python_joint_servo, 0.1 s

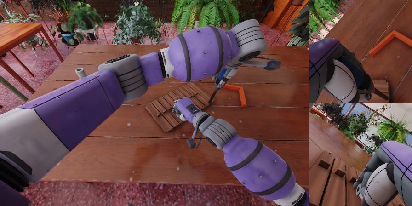R joints 59 34 -55 109 19 -28 24, 521 32 27, 39 38 -84, 59 59 54, 0, tips 21 44 81, 18 47 124, 6 44 74, -10 40 66. L joints 106 -1 -70 71 37 -84 55, 617 -120 152, 0 2 -100, -99 16 0, 27, tips 15 -26 124, 21 -68 125, 5 -67 124, -12 -64 122. Torso joints 359. Base. Head 17 50. Camera 180 23 474, 61 19 -77, 29 -96 0
right.servo_j([1.021, 0.585, -0.964, 1.897, 0.326, -0.490, 0.416])
right.gripper.move(0.000)
right.move_thumb(0.021, 0.044, 0.081)
right.move_index(0.018, 0.047, 0.124)
right.move_middle(0.006, 0.044, 0.074)
right.move_ring(-0.010, 0.040, 0.066)
left.servo_j([1.853, -0.024, -1.217, 1.240, 0.648, -1.460, 0.963])
left.gripper.move(0.027)
left.move_thumb(0.015, -0.026, 0.124)
left.move_index(0.021, -0.068, 0.125)
left.move_middle(0.005, -0.067, 0.124)
left.move_ring(-0.012, -0.064, 0.122)
torso.move(0.359)
base.move(0.000, 0.000, 0.000)
head.move(0.298, 0.874)

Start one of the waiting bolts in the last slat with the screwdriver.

right.servo_j([1.021, 0.585, -0.964, 1.898, 0.325, -0.491, 0.416])
right.move_index(0.017, 0.048, 0.125)
right.move_ring(-0.010, 0.041, 0.066)
left.servo_j([1.851, -0.025, -1.218, 1.240, 0.645, -1.460, 0.964])
left.gripper.move(0.012)
left.move_thumb(0.019, -0.059, 0.112)
left.move_index(0.020, -0.046, 0.117)
left.move_middle(0.005, -0.058, 0.120)
